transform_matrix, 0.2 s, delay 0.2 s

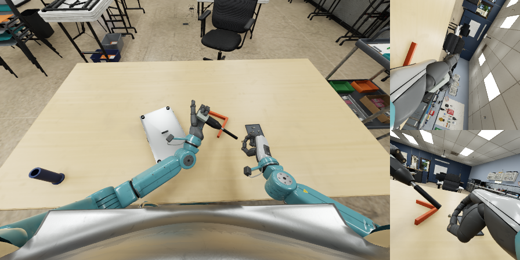R 401 -221 839, 56 34 -75, 81 -41 42, 0, tips 18 37 106, 20 49 108, 7 45 63. L 483 -61 991, 37 -49 79, -87 11 48, 0, tips 66 -95 80, 22 -46 80, 5 -43 77. Base. Head -1 58. Camera 131 -2 1367, 53 -1 -85, -2 -100 0
right matrix: 0.169 0.808 0.564 0.401 0.847 -0.412 0.337 -0.221 0.505 0.421 -0.754 0.839; gripper: 0.000; thumb: 0.018 0.037 0.106; index: 0.020 0.049 0.108; middle: 0.007 0.045 0.063
left matrix: 0.325 -0.868 0.374 0.483 0.865 0.114 -0.488 -0.061 0.381 0.482 0.789 0.991; gripper: 0.000; thumb: 0.066 -0.095 0.080; index: 0.022 -0.046 0.080; middle: 0.005 -0.043 0.077
base: 0.000 0.000 0.000
head: -0.022 1.007

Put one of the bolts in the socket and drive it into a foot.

right matrix: 0.229 0.756 0.613 0.398 0.790 -0.512 0.336 -0.212 0.568 0.407 -0.715 0.845; thumb: 0.019 0.046 0.102; index: 0.022 0.039 0.100
left matrix: 0.326 -0.867 0.377 0.483 0.866 0.115 -0.486 -0.061 0.378 0.485 0.788 0.992; thumb: 0.065 -0.095 0.080; index: 0.022 -0.045 0.075; middle: 0.005 -0.044 0.072
